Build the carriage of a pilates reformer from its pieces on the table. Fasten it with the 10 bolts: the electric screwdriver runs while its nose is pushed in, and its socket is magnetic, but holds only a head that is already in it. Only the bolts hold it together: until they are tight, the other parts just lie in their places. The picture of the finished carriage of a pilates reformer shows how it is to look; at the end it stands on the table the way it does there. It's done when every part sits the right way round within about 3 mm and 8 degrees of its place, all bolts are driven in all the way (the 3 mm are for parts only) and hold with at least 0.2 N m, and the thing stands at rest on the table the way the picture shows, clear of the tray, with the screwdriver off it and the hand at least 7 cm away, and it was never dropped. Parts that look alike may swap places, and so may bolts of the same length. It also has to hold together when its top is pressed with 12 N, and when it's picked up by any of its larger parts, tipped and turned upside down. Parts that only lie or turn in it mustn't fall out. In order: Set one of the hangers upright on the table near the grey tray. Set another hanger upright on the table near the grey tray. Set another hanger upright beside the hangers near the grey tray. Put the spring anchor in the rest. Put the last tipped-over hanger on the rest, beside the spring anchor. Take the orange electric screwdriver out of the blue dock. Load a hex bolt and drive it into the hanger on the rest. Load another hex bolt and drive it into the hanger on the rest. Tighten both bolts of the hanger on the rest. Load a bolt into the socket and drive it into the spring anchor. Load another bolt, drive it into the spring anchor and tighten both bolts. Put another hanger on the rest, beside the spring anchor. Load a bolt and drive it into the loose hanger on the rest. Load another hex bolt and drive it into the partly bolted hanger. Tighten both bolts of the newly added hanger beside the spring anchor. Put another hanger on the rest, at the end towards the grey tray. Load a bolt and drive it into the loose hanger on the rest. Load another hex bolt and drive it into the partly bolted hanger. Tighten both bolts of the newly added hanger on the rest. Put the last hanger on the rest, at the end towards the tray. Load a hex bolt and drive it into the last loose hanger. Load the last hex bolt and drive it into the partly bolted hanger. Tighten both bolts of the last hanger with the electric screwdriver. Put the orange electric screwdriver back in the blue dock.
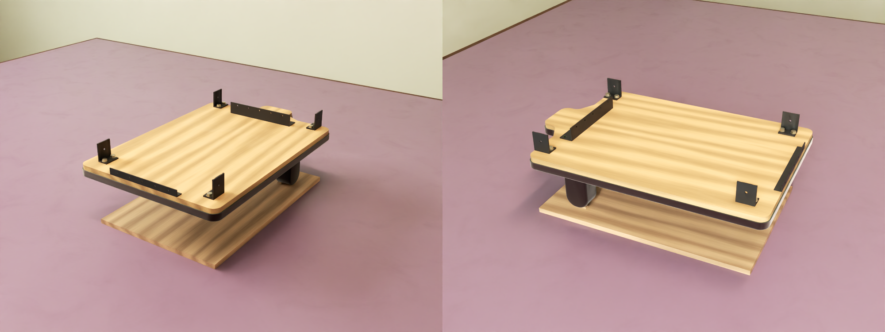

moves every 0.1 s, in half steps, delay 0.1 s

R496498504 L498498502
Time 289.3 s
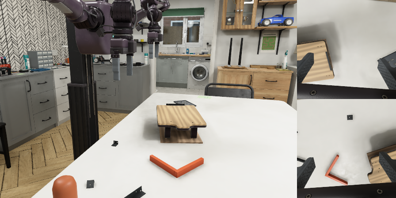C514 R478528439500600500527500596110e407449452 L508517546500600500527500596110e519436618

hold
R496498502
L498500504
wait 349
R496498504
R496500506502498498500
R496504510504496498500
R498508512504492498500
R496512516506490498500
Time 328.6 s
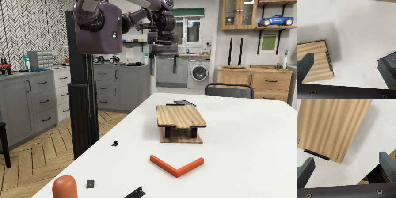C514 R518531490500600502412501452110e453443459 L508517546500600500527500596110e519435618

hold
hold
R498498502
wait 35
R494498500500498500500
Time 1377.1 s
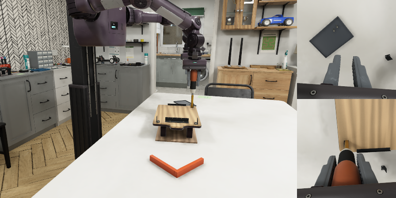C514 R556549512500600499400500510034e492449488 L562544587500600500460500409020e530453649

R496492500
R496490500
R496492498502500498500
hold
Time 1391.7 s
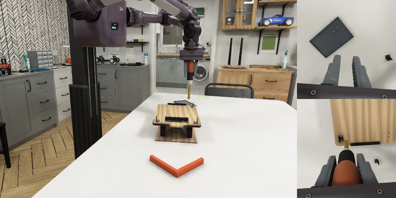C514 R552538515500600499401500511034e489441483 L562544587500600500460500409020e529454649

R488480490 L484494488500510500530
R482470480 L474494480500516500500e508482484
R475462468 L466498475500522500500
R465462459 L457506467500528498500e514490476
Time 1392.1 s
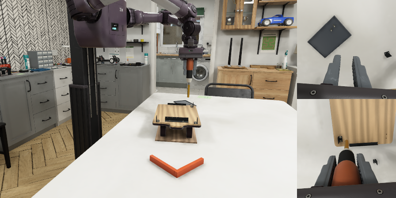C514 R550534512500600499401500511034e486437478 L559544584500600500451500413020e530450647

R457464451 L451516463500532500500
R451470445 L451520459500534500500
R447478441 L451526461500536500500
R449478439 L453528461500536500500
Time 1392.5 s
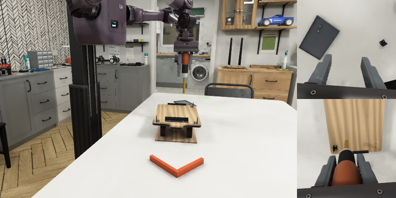C514 R541527500500600499401501511034e477431465 L549548576500600500431500427050e534451641

R449480439 L453532463500534500500
R455482445 L453534463500534500500
R461484453 L455536463498534500500
R471490467 L457538465498534500500
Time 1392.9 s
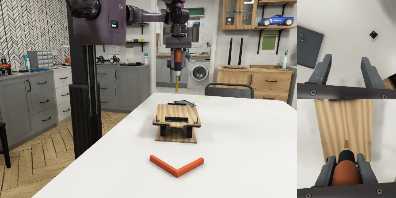C514 R531523488501600500401501511034e466429455 L539555567500600500414500448050e537455633

R482494478 L459540465500534500500
R492496488 L461542467500534500500
L463544469500534500500
L465548471498534500500
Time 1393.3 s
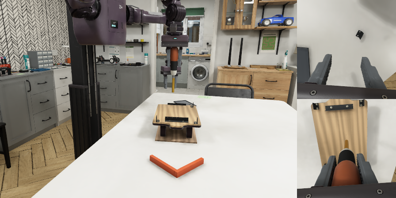C514 R528523483500600499401500511034e464429453 L532563560499600500405500469050e539459625

L468548475498532500500
L474544482500528498500
L480536488500522498500
L488526494500516500500
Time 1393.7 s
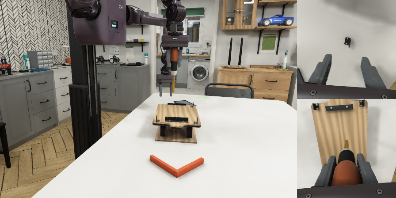C514 R528523483500600499401500511034e464429453 L525575554500600500400500495050e539466614

L492516496498510500500
hold
L498500502
L500498502500500500500
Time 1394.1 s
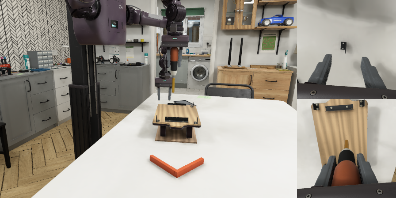C514 R528523483500600499401500511034e464429453 L523578553500600500400500502050e539467613

hold
hold
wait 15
L498500500500500500464
L498508500
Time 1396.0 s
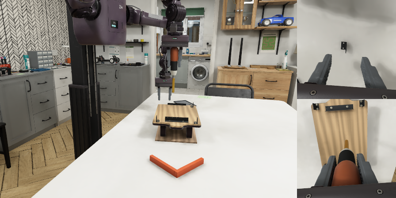C514 R528523483500600499401500511034e464429453 L524578554500600500400500502050e539467613

L498520500
L498534500
L498544500
L498544500500502498500
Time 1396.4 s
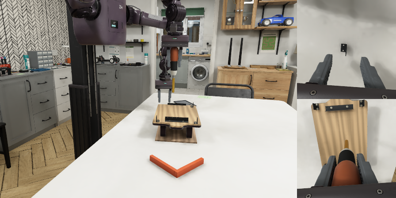C514 R528523483500600499401500511034e464429453 L524583553500600500400500502040e539470611

L498538502
L498528502
L500522502
L498516500
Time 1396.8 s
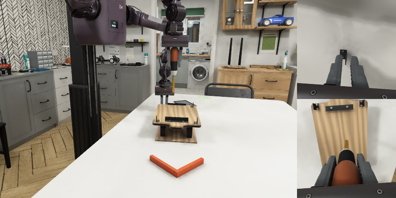C514 R528523483500600499401500511034e464429453 L524592553500600500400500503014e537475609

L498510500
L498504502
hold
L498500502
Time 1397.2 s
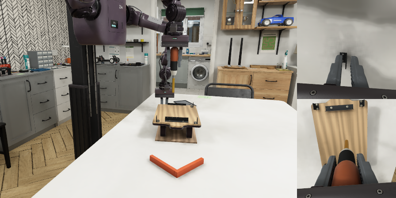C514 R528523483500600499401500511034e464429453 L524594553500600500400500502014e537476608

L498500500500500500486
hold
hold
hold
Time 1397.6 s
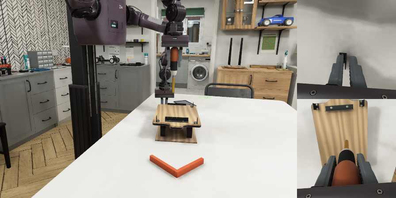C514 R528523483500600499401500511034e464429453 L524595553500600500400500502001e537476608

L498498502
hold
L500498502
hold
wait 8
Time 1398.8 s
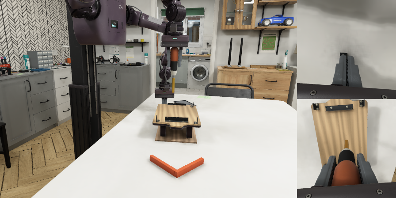C514 R528523483500600499401500511034e464429453 L524595553500600500400500502001e537476608

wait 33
R496490498 L498494502
R494482492 L498486502
R488476478 L498470500
R481476464 L496456498
R475482448 L494440492500502500500
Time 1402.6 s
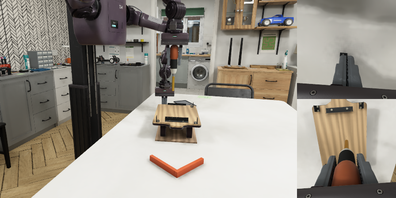C514 R527520480500600499401500511034e460427451 L524590553500600500400500503001e538473610

R469492437 L494426486500504500500
R469502431 L492418472500506500500
R471510431e470504483 L489420460500506500500
R475514442 L485428446500506500500
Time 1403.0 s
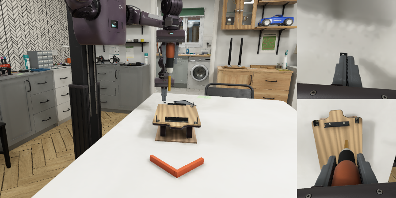C514 R521519466500600500401500511034e451428445 L522574548500600500400500506001e539465609

R477514456 L483440436500506500500e497470440
R484510472498500500500 L481464430502506502500
R488506484 L483488430
L483510442500504500500
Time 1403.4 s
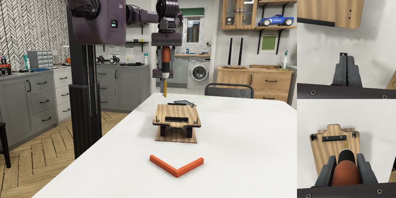C514 R517523456500600499401500511034e447429443 L519563534500600501401500510001e538461595

L489522456
L494524474498504500500
L496522488
hold
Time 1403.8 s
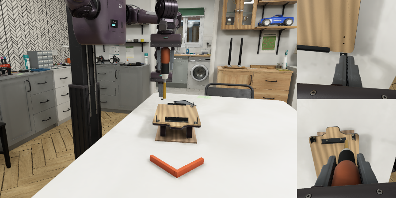C514 R516523456500600499401500511034e447429443 L517568525499600500401499513001e535465587

L498502502
R498496502
hold
hold
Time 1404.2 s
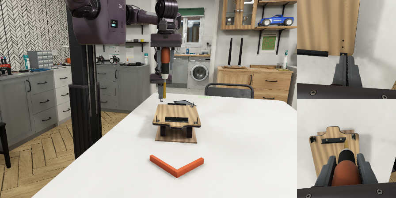C514 R516523456500600499401500511034e447429443 L517569524500600500401500513001e535465587

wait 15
L500500502
L500502496
L498506490
L496508484
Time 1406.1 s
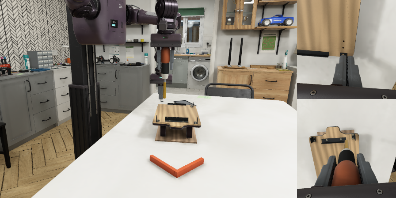C514 R516523456500600499401500511034e447429443 L517570523500600500401500513001e535466586

L496510482
L496512484
L498510488
L498506496
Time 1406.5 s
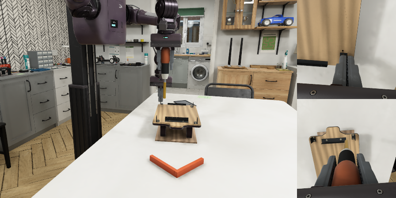C514 R516523456500600499401500511034e447429443 L516572519500600500401499513001e533468582

hold
L498500502
hold
hold
hold
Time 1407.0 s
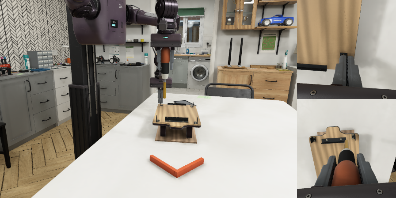C514 R516523456500600499401500511034e447429443 L516573519500600500401500513001e532468581

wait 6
L500498504
hold
L500498504
L500498504
hold
hold
hold
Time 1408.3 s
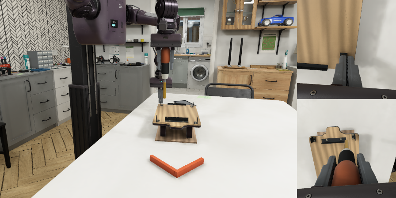C514 R516523456500600499401500511034e447429443 L517573519500600500401500513001e533468582

hold
hold
hold
hold
hold
hold
hold
L498500504
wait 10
L498500502500500500514
L498500502500500500509
hold
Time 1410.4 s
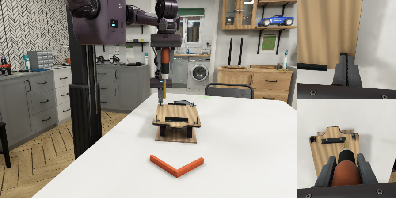C514 R516523456500600499401500511034e447429443 L516573519499600500401499513001e533468582

hold
hold
L500494502
L500488502
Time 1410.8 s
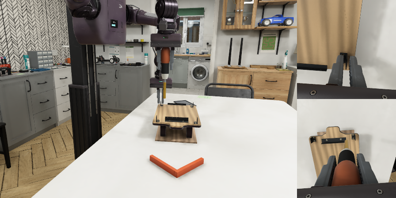C514 R516523456500600499401500511034e447429443 L516573519499600500401499513010e533468582

L498474502
L498458502
L498454502
L498460504
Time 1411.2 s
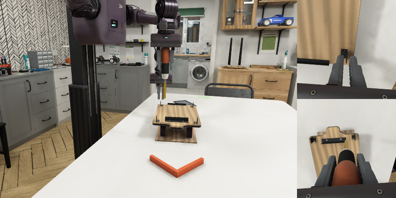C514 R516523456500600499401500511034e447429443 L517567519500600500401500513010e533465583

L500472504
hold
hold
hold
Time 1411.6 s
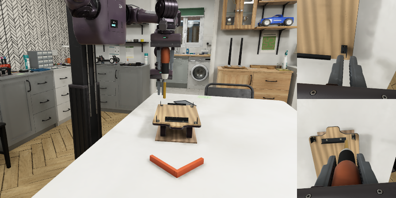C514 R516523456500600499401500511034e447429443 L517562519500600500401499513010e534462583

hold
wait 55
L500498504500498500500
L502498506500494500500
L504496510500488500510
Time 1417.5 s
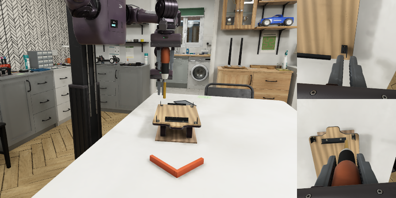C514 R516523456500600499401500511034e447429443 L517562519499600500401499512010e534462583

L504494516500482498500
L508494520500474498500
L512494522500468500500
L514494524500464500500
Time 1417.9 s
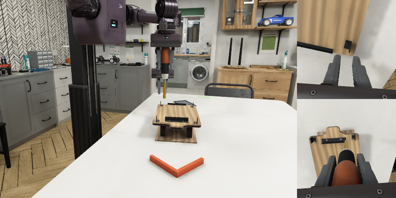C514 R516523456500600499401500511034e447429443 L519561522500600500400500495020e535462586

L514496524500464500500
L512498524500464500500
L514500524500464500500
L516500524500464500500
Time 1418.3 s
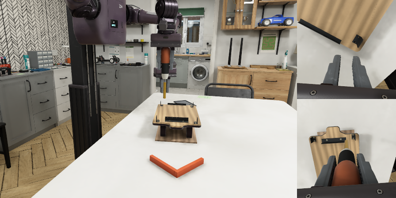C514 R516523456500600499401500511034e447429443 L523561527500600501407500464020e537464593

L514500524500464500500
L512500526500466500500
L512500526500466500500
L514502524500464500500
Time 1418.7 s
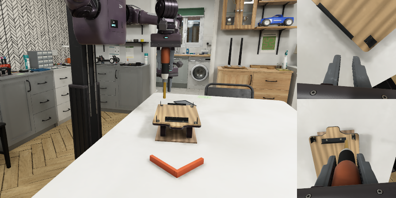C514 R516523456500600499401500511034e447429443 L526561532499600501419500441020e538466599

L514502524500464500500
L514500524500464500500
L514500524500464498500
L514502524500464498500
